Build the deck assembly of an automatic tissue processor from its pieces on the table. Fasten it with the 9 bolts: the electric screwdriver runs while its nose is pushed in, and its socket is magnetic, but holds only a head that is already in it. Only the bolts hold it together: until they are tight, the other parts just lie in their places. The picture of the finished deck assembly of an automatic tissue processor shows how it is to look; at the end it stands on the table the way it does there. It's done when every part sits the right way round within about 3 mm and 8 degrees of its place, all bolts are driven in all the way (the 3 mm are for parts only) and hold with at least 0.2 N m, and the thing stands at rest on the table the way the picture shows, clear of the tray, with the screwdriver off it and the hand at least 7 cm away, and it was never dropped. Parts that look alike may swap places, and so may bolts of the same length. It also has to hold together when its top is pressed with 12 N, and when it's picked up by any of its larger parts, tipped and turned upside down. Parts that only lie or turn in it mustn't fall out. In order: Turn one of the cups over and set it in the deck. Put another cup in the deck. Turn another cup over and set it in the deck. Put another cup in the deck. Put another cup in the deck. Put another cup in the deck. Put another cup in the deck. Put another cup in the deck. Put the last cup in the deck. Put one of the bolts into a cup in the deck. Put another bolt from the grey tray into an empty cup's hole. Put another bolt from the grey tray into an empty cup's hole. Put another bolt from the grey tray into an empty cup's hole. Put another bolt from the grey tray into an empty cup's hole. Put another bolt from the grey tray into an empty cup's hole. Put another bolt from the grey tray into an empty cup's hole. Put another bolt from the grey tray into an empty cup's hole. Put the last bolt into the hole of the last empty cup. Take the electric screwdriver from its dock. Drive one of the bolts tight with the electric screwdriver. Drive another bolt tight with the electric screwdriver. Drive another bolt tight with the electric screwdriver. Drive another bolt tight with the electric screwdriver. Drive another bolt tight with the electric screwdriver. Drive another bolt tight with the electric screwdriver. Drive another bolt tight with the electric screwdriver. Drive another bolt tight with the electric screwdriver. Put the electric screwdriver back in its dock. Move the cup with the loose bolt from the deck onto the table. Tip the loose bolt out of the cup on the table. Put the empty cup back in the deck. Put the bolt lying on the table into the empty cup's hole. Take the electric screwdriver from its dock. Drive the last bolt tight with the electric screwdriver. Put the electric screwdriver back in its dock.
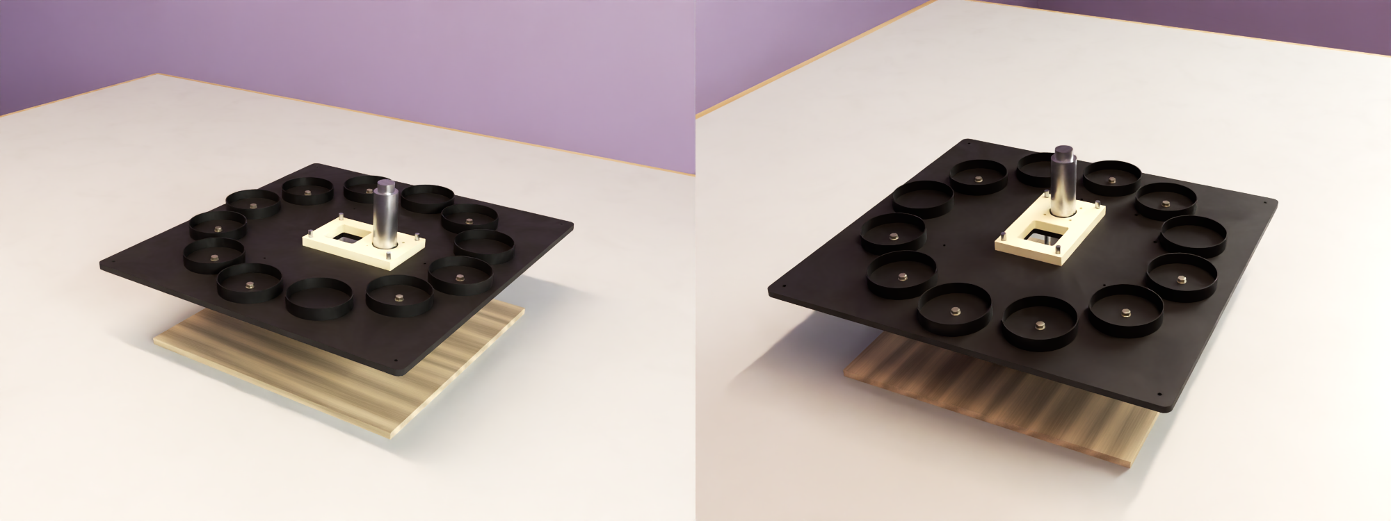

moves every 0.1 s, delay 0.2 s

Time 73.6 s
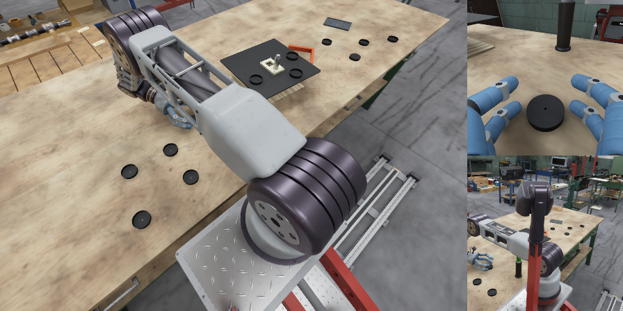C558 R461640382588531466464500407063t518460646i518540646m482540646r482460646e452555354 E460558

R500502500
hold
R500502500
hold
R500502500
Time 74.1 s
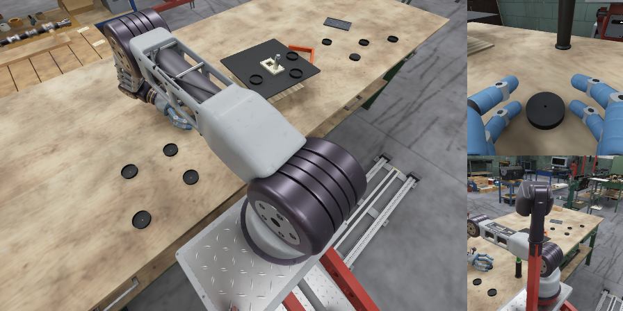C558 R461641382588531466464500407063t518460646i518540646m482540646r482460646e452556354 E460558

R500500500
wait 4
Rt500503500i500497500m500497500r500503500
Rt500505500i500495500m500495500r500505500
Rt500505500
Rt500505500i500495500m500495500r500505500
Rt500505500i500495500m500495500r500505500
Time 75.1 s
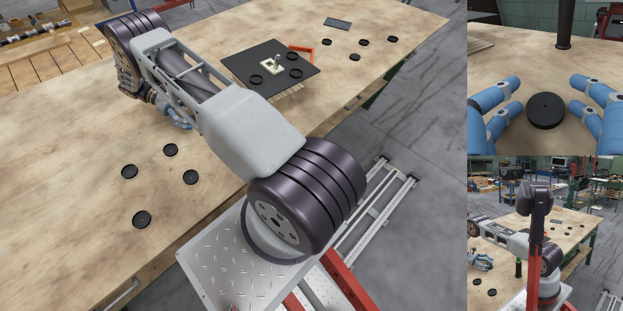C558 R461642382589531466464500407057t518464646i518537646m482537646r482462647e451556354 E460558

Rt500505500r500505500
Rt500505500i500495500m500495500r500505500
Rt500505500i500495500m500495500r500505500
Rt500505500m500500501r500501500
Rt500505500i500496500m500501500
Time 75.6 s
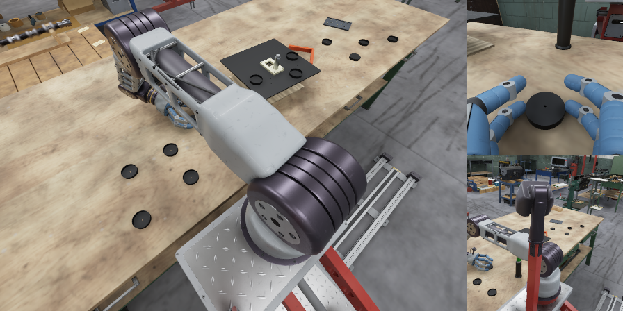C558 R461642382589531466464500407044t518471647i518530646m482533646r482467647e451556354 E460558

Rt500505500i500496500
Rt500505500i500496500
Rt500505500i500496500
Rt500505500i500496500
Rt500505500i500496500
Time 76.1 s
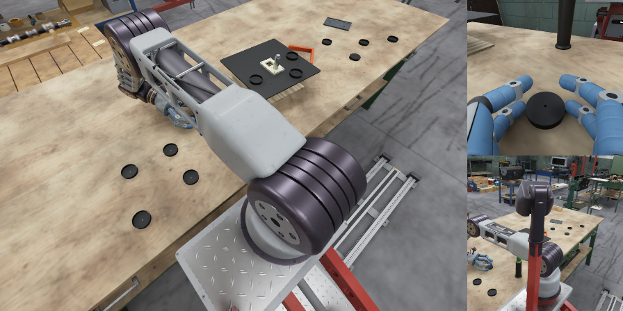C558 R461642382588531466464500407030t518479646i518524646m482533647r482467647e451556354 E460558

Rt500505500i500496500
Rt500505500i500496500
Rt500505500i500496500
Rt500505500i500496500
Rt500505500i500496500
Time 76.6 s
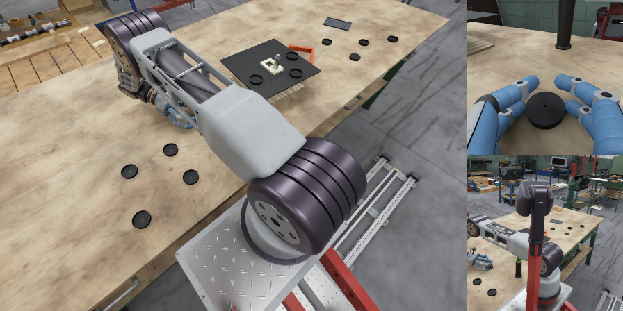C558 R461642382589531466464500407016t518486646i518519646m482533647r482467647e451556354 E460558

Rt500505500i500496500
Rt500505500i500496500
Rt500504500i500496500
Ri500496500
Ri500496500
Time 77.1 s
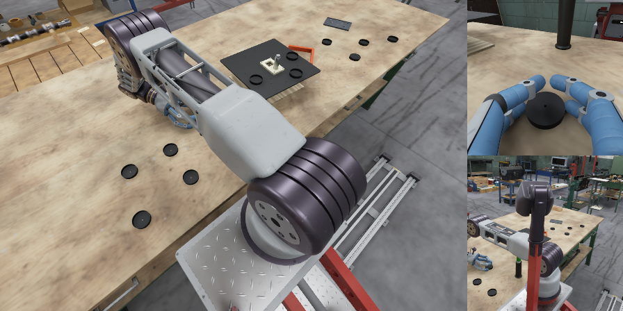C558 R461642382589531466464500407003t518494647i518513646m482533647r482467647e451556354 E460558

Ri500496500
Ri500495500
Ri500495500
Ri500497500
Rt500504498i500496498m500495499r500505499
hold
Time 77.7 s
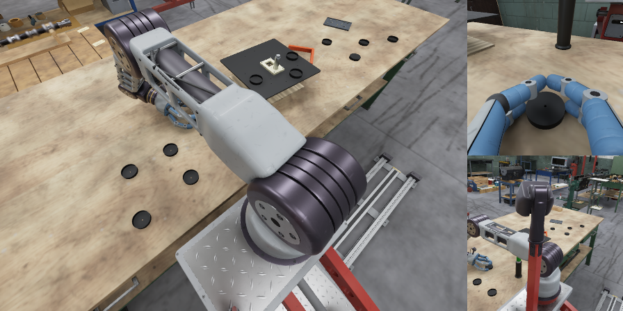C558 R461642382589531466464500407000t518495647i518508647m482533647r482467647e451556354 E460558

Rr500505499
Ri500496498r500505499
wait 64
R500496500
R500489500
R501481502
R502475504501501501500
R503469507501502503500
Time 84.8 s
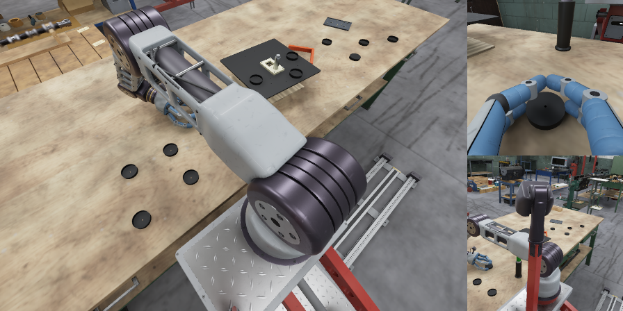C558 R461639382589531466464500407000t518496646i518508647m482532646r482468646e452554354 E460558

R504464510501502504500
R506460514502503506500
R508457519503504508500
R512461527505506510500
R515469534507508513500
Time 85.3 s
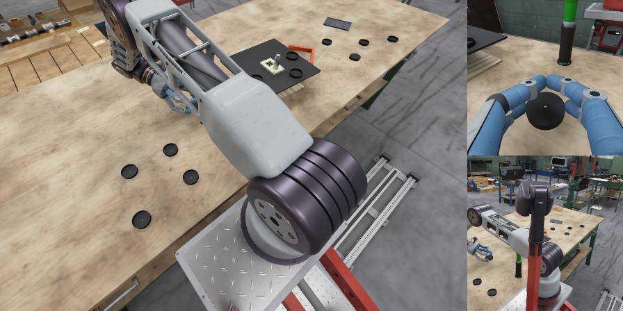C558 R463623386585538464461500408000t518496646i518508647m482532646r482468646e457539354 E460558

R517478539508509515500
R518484541509509516500
R519491541509509516500
R519494541510509516500
R518497541511508515500
